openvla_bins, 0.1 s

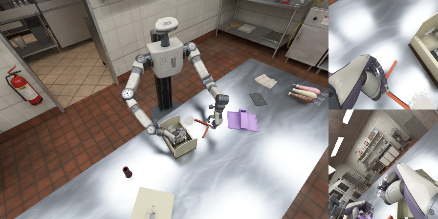R 135 147 1033, 95 -27 13, 28 66 -69, 0, tips 17 32 123, 22 43 123, 5 41 122, -10 39 75, -21 37 73. L 333 110 1189, -42 41 81, -40 -88 24, 4, tips 18 -33 107, 18 -61 108, 6 -43 74, -10 -40 66, -21 -39 59. Base. Camera 1075, -7 -66 -75

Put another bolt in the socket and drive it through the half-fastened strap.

128 128 128 128 128 128 0 128 128 128 128 128 128 128 128 128 128 128 128 128 128 128 128 128 128 128 128 128 10 128 128 128 128 128 128 128 128 128 128 128 128 128 128 128 128 128 128
